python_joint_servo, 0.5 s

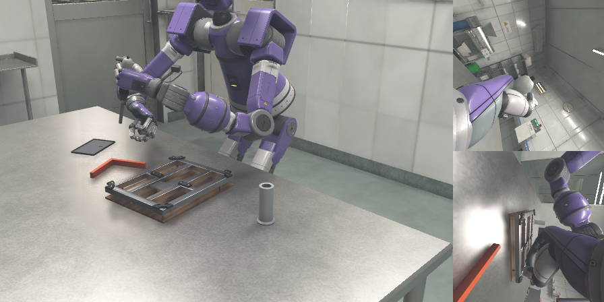R joints 63 33 -49 110 62 -43 -83, 525 23 98, 76 31 -57, -38 93 0, 0, tips 18 40 106, 19 53 108, 6 44 70, -10 41 63. L joints 59 20 -22 101 115 -34 30, 540 -14 354, -23 -91 34, -97 21 -11, 0, tips 35 -65 102, 20 -39 66, 6 -38 66, -9 -35 60. Torso joints 385. Base. Camera 1412 1287 636, -67 -65 -35, -69 72 -1
right.servo_j([1.096, 0.582, -0.853, 1.921, 1.081, -0.755, -1.449])
right.gripper.move(0.000)
right.move_thumb(0.018, 0.040, 0.106)
right.move_index(0.019, 0.053, 0.108)
right.move_middle(0.006, 0.044, 0.070)
right.move_ring(-0.010, 0.041, 0.063)
left.servo_j([1.038, 0.356, -0.390, 1.758, 2.001, -0.601, 0.529])
left.gripper.move(0.000)
left.move_thumb(0.035, -0.065, 0.102)
left.move_index(0.020, -0.039, 0.066)
left.move_middle(0.006, -0.038, 0.066)
left.move_ring(-0.009, -0.035, 0.060)
torso.move(0.385)
base.move(0.000, 0.000, 0.000)

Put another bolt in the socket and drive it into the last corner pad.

right.servo_j([1.097, 0.583, -0.852, 1.923, 1.080, -0.757, -1.446])
right.move_thumb(0.017, 0.041, 0.105)
right.move_index(0.019, 0.052, 0.107)
left.servo_j([1.142, 0.582, -0.646, 1.878, 1.675, -0.278, 1.022])
left.move_thumb(0.035, -0.066, 0.102)
left.move_index(0.020, -0.047, 0.057)
left.move_middle(0.005, -0.047, 0.058)
left.move_ring(-0.011, -0.044, 0.053)
